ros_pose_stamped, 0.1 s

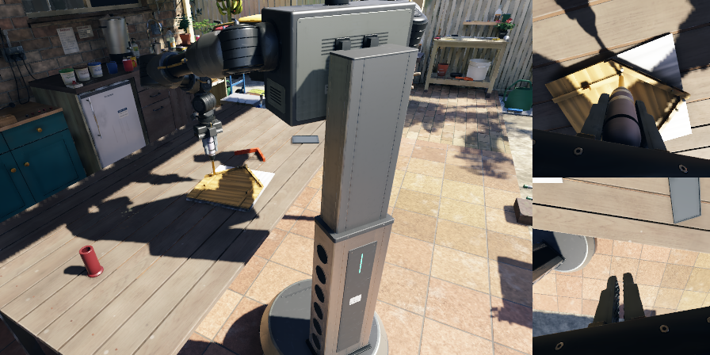R 469 -250 347, 0 0 -100, 87 -50 0, 7. L 522 277 159, 1 -1 -100, 22 -98 1, 32. Base. Camera -744 529 767, 80 -32 -51, -39 -92 -4
right_pose: {position: {x: 0.4693, y: -0.2503, z: 0.3470}, orientation: {x: 0.866, y: 0.501, z: -0.001, w: 0.002}}
right_gripper: {position: 0.0074}
left_pose: {position: {x: 0.5223, y: 0.2772, z: 0.1590}, orientation: {x: 0.994, y: 0.110, z: 0.003, w: 0.003}}
left_gripper: {position: 0.0322}
base: {forward: 0.0000, left: 0.0000, turn_left: 0.000}

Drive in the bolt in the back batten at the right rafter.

right_pose: {position: {x: 0.4698, y: -0.2500, z: 0.3470}, orientation: {x: 0.866, y: 0.501, z: -0.002, w: 0.002}}
right_gripper: {position: 0.0087}
left_pose: {position: {x: 0.5215, y: 0.2775, z: 0.1559}, orientation: {x: 0.994, y: 0.110, z: 0.002, w: 0.004}}
left_gripper: {position: 0.0000}
